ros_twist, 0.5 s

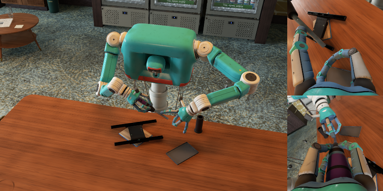R 416 38 189, 4 89 -46, 34 -44 -83, 24, tips 0 -16 122, 18 0 122, 0 21 122, -18 0 122. L 418 173 111, 0 -64 -76, -100 0 0, 0, tips 0 5 111, 85 0 117, 0 -6 111, -84 0 117. Base. Camera 1626 329 1156, -79 -21 -58, -26 96 1

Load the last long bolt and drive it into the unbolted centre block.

right_twist: {linear: {x: 0.000, y: 0.031, z: -0.018}, angular: {x: 0.00, y: 0.19, z: -0.10}}
right_gripper: {position: 0.008}
right_thumb: {thumb_x: 0.000, thumb_y: 0.000, thumb_z: 0.000}
right_index: {index_x: 0.000, index_y: 0.000, index_z: 0.000}
right_middle: {middle_x: 0.000, middle_y: 0.000, middle_z: 0.000}
right_ring: {ring_x: 0.000, ring_y: 0.000, ring_z: 0.000}
left_twist: {linear: {x: -0.001, y: 0.000, z: 0.001}, angular: {x: 0.00, y: 0.00, z: 0.00}}
left_gripper: {position: 0.000}
left_thumb: {thumb_x: 0.000, thumb_y: 0.000, thumb_z: 0.000}
left_index: {index_x: 0.000, index_y: 0.000, index_z: 0.000}
left_middle: {middle_x: 0.000, middle_y: 0.000, middle_z: 0.000}
left_ring: {ring_x: 0.000, ring_y: 0.000, ring_z: 0.000}
cmd_vel: {linear: {x: 0.000, y: 0.000}, angular: {z: 0.000}}
